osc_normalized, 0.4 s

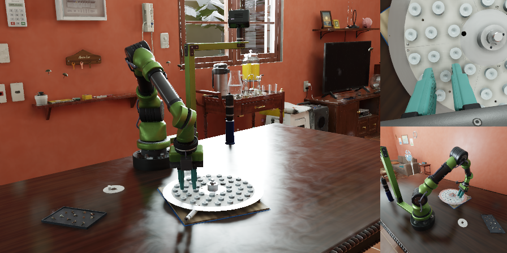R 384 -127 817, -21 18 -96, 63 78 1, 25. Camera 1256 -786 1228, -77 60 -21, 62 79 -3

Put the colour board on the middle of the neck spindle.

[-0.218, -0.139, 0.157, -0.076, -0.022, -0.138, -0.38]
